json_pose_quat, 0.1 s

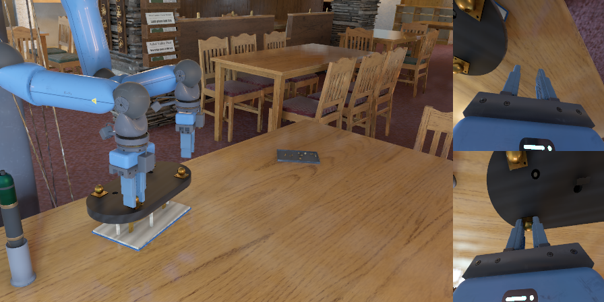R 595 69 122, -1 -2 -100, -32 95 -2, 20. L 444 340 118, 1 -1 -100, -64 77 -1, 34. Base. Camera 1306 -345 573, -66 65 -38, 69 72 3
{"right": {"position": [0.595, 0.069, 0.122], "rotation": [0.007, 0.162, -0.987, 0.009], "gripper": 0.020}, "left": {"position": [0.444, 0.340, 0.118], "rotation": [0.002, -0.341, 0.940, -0.005], "gripper": 0.034}, "base": [0.000, 0.000, 0.000]}

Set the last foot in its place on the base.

{"right": {"position": [0.594, 0.068, 0.120], "gripper": 0.000}}
